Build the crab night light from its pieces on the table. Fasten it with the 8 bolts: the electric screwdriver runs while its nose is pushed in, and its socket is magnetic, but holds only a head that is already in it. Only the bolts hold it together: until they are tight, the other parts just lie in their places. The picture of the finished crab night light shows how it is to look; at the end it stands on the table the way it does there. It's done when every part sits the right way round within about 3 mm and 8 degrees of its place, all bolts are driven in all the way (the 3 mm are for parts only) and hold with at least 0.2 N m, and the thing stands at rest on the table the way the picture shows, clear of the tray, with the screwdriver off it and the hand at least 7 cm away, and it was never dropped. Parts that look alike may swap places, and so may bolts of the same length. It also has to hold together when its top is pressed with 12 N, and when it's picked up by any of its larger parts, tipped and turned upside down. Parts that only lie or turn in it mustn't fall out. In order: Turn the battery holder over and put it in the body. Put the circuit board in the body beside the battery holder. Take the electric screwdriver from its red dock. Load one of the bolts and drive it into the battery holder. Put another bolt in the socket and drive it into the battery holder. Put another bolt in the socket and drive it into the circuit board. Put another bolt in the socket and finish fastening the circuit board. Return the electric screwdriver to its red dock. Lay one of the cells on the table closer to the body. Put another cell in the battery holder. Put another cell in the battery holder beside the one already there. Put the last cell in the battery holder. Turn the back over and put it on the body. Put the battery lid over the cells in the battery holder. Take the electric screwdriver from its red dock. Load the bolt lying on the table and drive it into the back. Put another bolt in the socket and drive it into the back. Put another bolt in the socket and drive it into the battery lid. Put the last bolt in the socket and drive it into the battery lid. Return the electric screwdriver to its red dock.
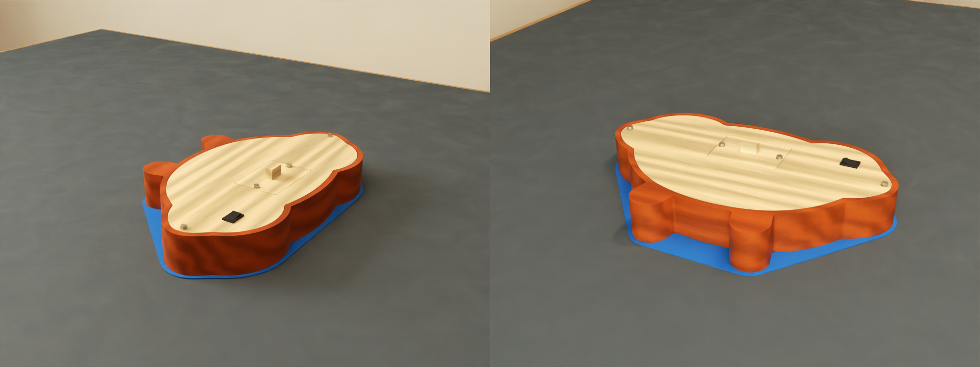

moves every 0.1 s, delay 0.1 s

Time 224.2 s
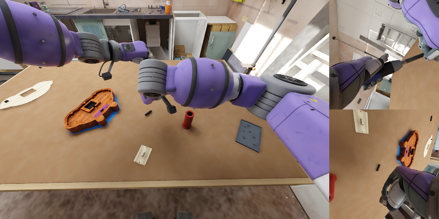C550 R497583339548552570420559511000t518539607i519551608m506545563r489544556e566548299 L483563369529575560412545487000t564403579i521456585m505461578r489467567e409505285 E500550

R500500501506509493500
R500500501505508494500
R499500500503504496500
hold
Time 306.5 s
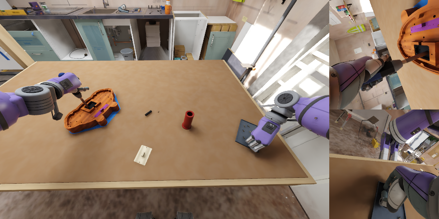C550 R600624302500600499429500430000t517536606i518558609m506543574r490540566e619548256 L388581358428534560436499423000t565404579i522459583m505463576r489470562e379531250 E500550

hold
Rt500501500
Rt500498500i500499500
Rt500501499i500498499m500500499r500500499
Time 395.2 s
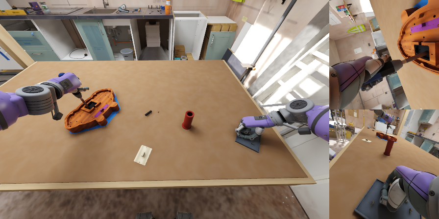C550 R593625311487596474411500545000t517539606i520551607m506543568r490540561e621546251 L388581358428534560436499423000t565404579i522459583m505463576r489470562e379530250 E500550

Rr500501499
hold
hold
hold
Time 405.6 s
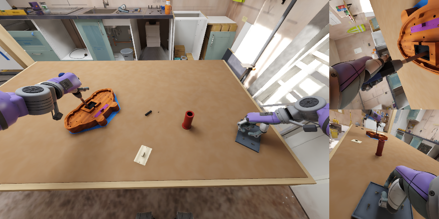C550 R595620314483596476419501558004t517534607i518561608m506544574r490540566e623543247 L388581358428534560436499423000t565404579i522459583m505463576r489470562e379530250 E500550

R496509495
R498508498
R500507500
R500504500
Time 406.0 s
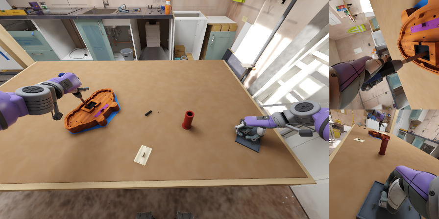C550 R593624311484596475417501556004t517534607i518561608m506544574r490540566e623545247 L388581358428534560436499423000t565404579i522459583m505463576r489470562e379530250 E500550

hold
R500501499500499500500i500500501
hold
R500501500500500500500
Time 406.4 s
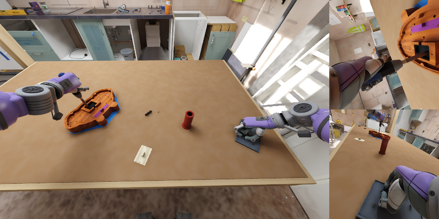C550 R593625311484596475417500556003t517534607i518560607m506544574r490540566e623545247 L388581358428534560436499423000t565404579i522459583m505463576r489470562e379530250 E500550

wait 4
Ri499501501
Rt500502500i500499501
R501500500t500504500i500496501
Rt500504500
Rt500503500i501495500
Rt500502499i501494499
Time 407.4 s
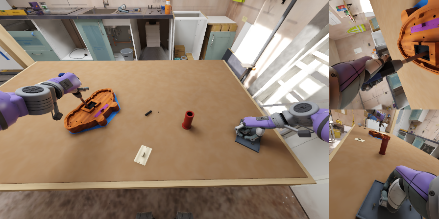C550 R593624312484596476417500556000t517536607i518558608m506544574r490540566e623545247 L388581358428534560436499423000t565404579i522459583m505463576r489470562e379530250 E500550

R500501499
Rt500502500
Rt500503500
hold
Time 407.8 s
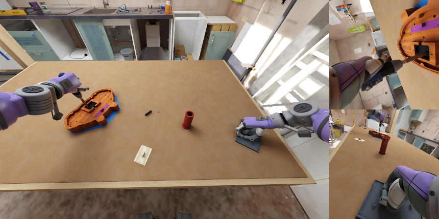C550 R593625311484596476417500556000t517539606i519552608m506544574r490540566e623545247 L388581358428534560436499423000t565404579i522459583m505463576r489470562e379530250 E500550

Rt500500499
Rt500502498i500497498m500500498r500500498
Rm500500497r500500497
Rm500500497r500500497
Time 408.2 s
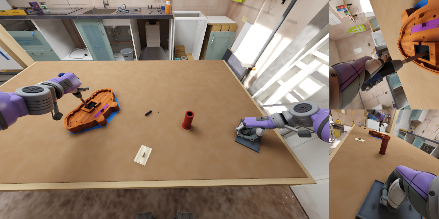C550 R593625311484596475417500556000t517539606i519552608m506544574r490540566e623545247 L388581358428534560436499423000t565404579i522459583m505463576r489470562e379530250 E500550

Rm500500497r500500497
Rt501502499m500500497r500500497
Rm500500497
Ri500498499r500501498
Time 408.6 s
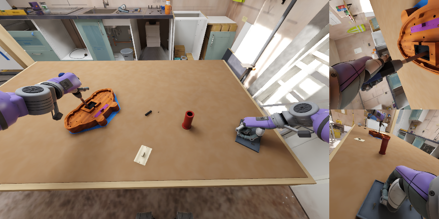C550 R593625311484596475417500556000t517540606i519551607m506544569r490540561e623545247 L388581358428534560436499423000t565404579i522459583m505463576r489470562e379530250 E500550

hold
Rm500500499
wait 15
Rt500499500i500502500m500500502r500500502
Rt500496501i499506501m500500505r500499504
Rt500495501i499509501m500500505r500499505
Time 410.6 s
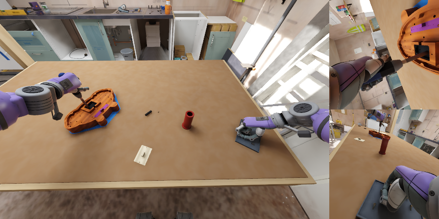C550 R593625311484596475417500556000t518539606i519551607m507544568r490541560e623545247 L388581358428534560436499423000t565404579i522459583m505463576r489470562e379530250 E500550

Ri499509501m500500505r500499504
Rt500497500i499507501
hold
hold
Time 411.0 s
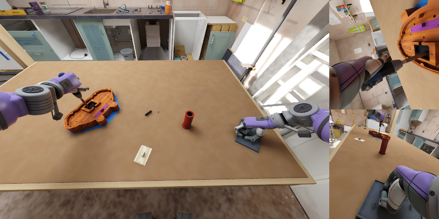C550 R593625311484596476417500556002t518535607i518560608m507544573r490540565e623545247 L388581358428534560436499423000t565404579i522459583m505463576r489470562e379530250 E500550

hold
hold
hold
hold
hold
Ri499501501
hold
hold
hold
Ri500500501
hold
hold
hold
hold
hold
Ri499500500
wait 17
Ri500500499
hold
hold
hold
Ri500499501
hold
hold
hold
hold
Ri499501500
hold
hold
hold
hold
Ri499501501
hold
hold
R500499500
R500495500500501500500
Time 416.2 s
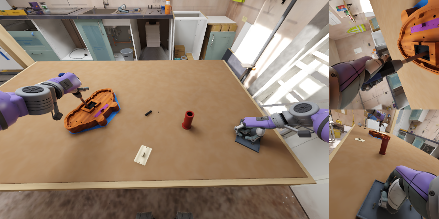C550 R593624311484596476417500556003t518534606i518560608m507544574r490540566e623545247 L388581358428534560436499423000t565404579i522459583m505463576r489470562e379530250 E500550

R501492501500503500500
R502494501500507500500i500500499
R504497502500511500500
R505497502500514500500
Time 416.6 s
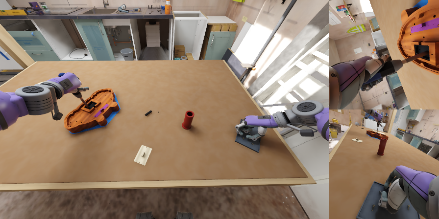C550 R594622312483596477420500560004t518534606i518561608m507544574r490540566e623543245 L388581358428534560436499423000t565404579i522459583m505463576r489470562e379530250 E500550

R505497502500516500500
R505497502500518500500
R505497502500518500500
R505497502501517500500
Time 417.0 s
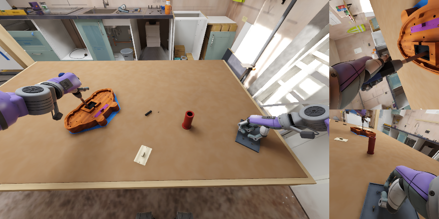C550 R596621313478596481437501578004t518533606i518561608m507544574r490540566e625540240 L388581358428534560436499423000t565404579i522459583m505463576r489470562e379530250 E500550

R505497502501517500500
R505497501500518500500
R505497501500518500500
R505497502500517500500
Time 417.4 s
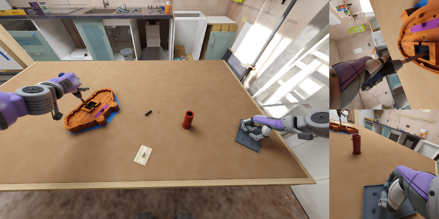C550 R597620314474596487457500590004t518533606i518561607m507544574r490540566e626537235 L388581358428534560436499423000t565404579i522459583m505463576r489470562e379530250 E500550

R505497502500517500500
R505496502500518500500
R505496502500518500500
R504497502500518500500
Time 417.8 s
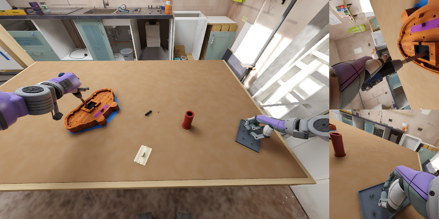C550 R600618315471596495485501599004t518533606i518561607m507544574r490540566e627533231 L388581358428534560436499423000t565404579i522459583m505463576r489470562e379530250 E500550

R504497502500518500500
R504497502500518500500
R504497502500517500500
R505496502501517500500
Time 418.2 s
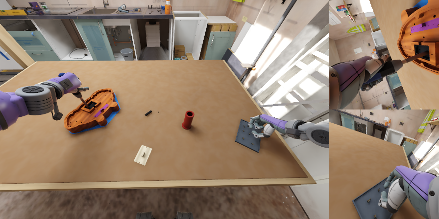C550 R602617316471596503512501599004t518533606i518561608m507544574r490540566e627531229 L388581358428534560436499423000t565404579i522459583m505463576r489470562e379530250 E500550

R505496502501518500500
R505496502500518500500
R505497502500518500500
R505497502500518500500
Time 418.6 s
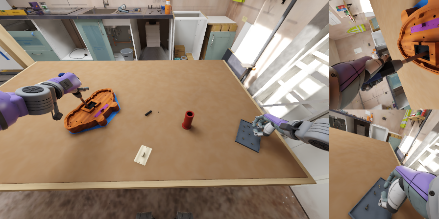C550 R604615317473596510537500593004t518533606i518561607m507544574r490540566e627531228 L388581358428534560436499423000t565404579i522459583m505463576r489470562e379530250 E500550

R504497503500518500500
R505496503500518500500
R504496502501518500500
R504497502500518500500
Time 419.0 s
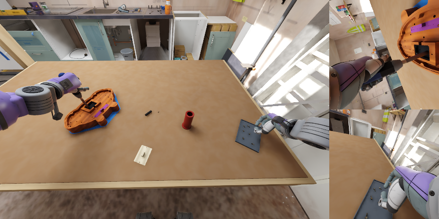C550 R606614319477596517561500579004t518533606i518561607m507544574r490540566e627531229 L388581358428534560436499423000t565404579i522459583m505463576r489470562e379530250 E500550

R504498502500517500500
R504499502500515500500
R504502502500512500500
R504509503500507500500
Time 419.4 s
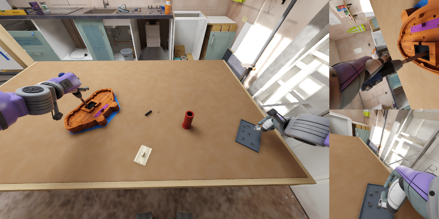C550 R608613320482595523579500562004t518533606i518561608m507544574r490540566e627534232 L388581358428534560436499423000t565404579i522459583m505463576r489470562e379530250 E500550

R505515505500503499500
R505517505
R504513504
hold
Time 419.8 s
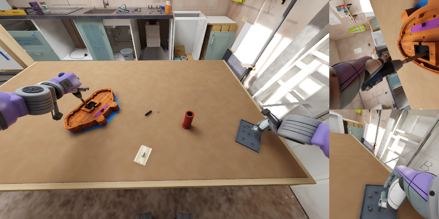C550 R610617321484596524583500556004t518533606i518561607m507544574r490540566e626537235 L388581358428534560436499423000t565404579i522459583m505463576r489470562e379530250 E500550

R501502500
hold
R500500500
hold
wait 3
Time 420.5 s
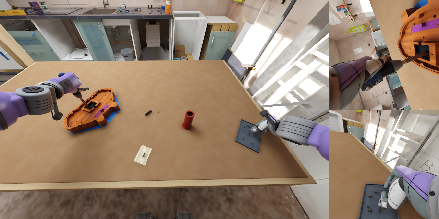C550 R611620322484596524583500556004t518533606i518561607m507544574r490540566e626538236 L388581358428534560436499423000t565404579i522459583m505463576r489470562e379530250 E500550

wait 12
R498502502
R496505506500499500500
R495508508500498500500
R496509507500498500500
R496509504
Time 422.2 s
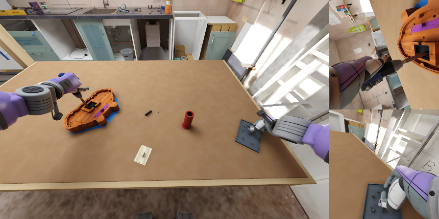C550 R609622324484596524582500557004t518533606i518561608m507544574r490540566e626540238 L388581358428534560436499423000t565404579i522459583m505463576r489470562e379530250 E500550

R499508502500499500500
R500506500
hold
Ri500500501
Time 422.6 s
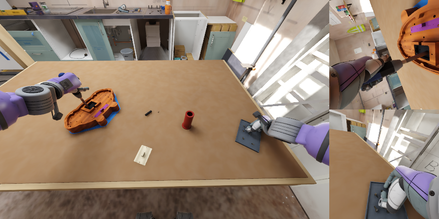C550 R608625325483596524581499559004t518533606i518560607m507544574r490540566e625542240 L388581358428534560436499423000t565404579i522459583m505463576r489470562e379530250 E500550

hold
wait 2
R500502500499500501500
Ri500499500
hold
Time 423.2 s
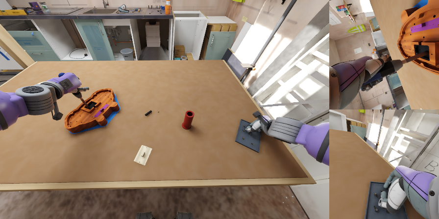C550 R608625325483596524581500559004t518533606i518560608m507544574r490540566e625542240 L388581358428534560436499423000t565404579i522459583m505463576r489470562e379530250 E500550

R499501500
R499500499t500502500i500497500
Rt500505500i501495500
hold
Ri501495500
Ri500495500
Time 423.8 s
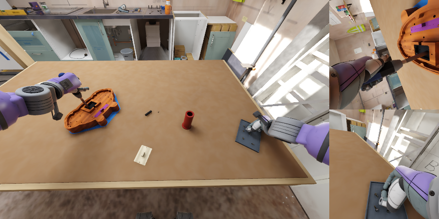C550 R608625325483596523581500559000t518537606i519556608m507544574r490540566e625542240 L388581358428534560436499423000t565404579i522459583m505463576r489470562e379530250 E500550

Rt500501500
Rt500503500
Rt500504500
Rt500500499
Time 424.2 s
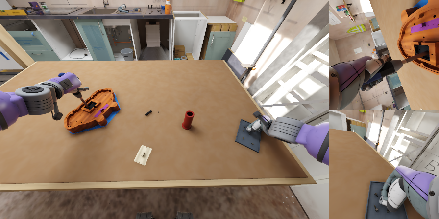C550 R608625325483596523581500559000t518538607i519552608m507544574r490540566e625542240 L388581358428534560436499423000t565404579i522459583m505463576r489470562e379530250 E500550

Rt500502498i501496498m500500498r500500498
Rm500500497r500500497
Rm500500497
Rm500500497r500500497
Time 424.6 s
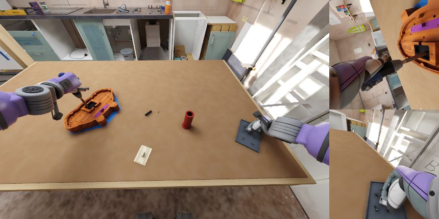C550 R608625325483596523581500559000t517539607i519552608m507544573r490540564e625542240 L388581358428534560436499423000t565404579i522459583m505463576r489470562e379530250 E500550

Rm500500497
Rm500500497r500501498
hold
Rr500501499
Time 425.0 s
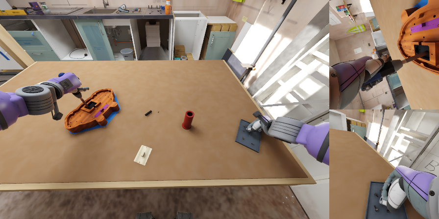C550 R608625325483596523581500559000t517538607i519551608m507544569r490540561e625542240 L388581358428534560436499423000t565404579i522459583m505463576r489470562e379530250 E500550

Rm500500499
hold
Rt501503498
hold
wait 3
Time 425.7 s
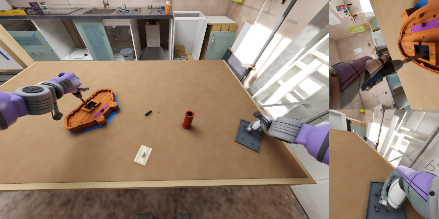C550 R608625325483596523581500559000t518538606i519551608m507544567r490541560e625542240 L388581358428534560436499423000t565404579i522459583m505463576r489470562e379530250 E500550

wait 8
Rt500503499
hold
hold
hold
